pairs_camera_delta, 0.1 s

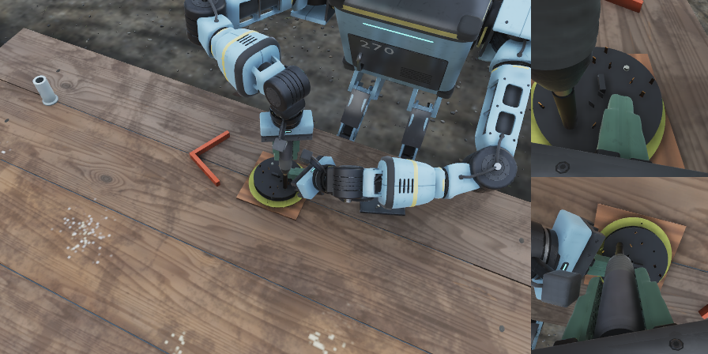R 47 -54 1113, 2 58 81, -100 5 -1, 31. L 63 -10 1247, -60 -10 80, 66 -62 42, 0. Base. Camera 1068, -3 -58 -82

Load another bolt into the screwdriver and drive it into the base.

R: position x=+0 y=+2 z=+2 grip=-31 | L: position x=+0 y=+3 z=+4
